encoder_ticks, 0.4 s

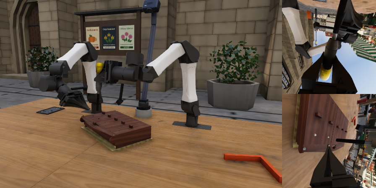R joints 1 10 110 54 39 4, 342 -158 114, 5 78 -62, -3 62 78, 2. L joints 39 7 118 -41 35 1, 329 -99 252, -8 -99 6, 99 -8 8, 29. Camera 1119 433 368, -91 -37 -19, -38 93 1
2065,2163,3294,2661,2487,2096,2,2493,2124,3393,1578,2442,2058,29

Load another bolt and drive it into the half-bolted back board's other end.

2032,2163,3321,2625,2480,2291,0,2493,2124,3393,1578,2442,2060,24
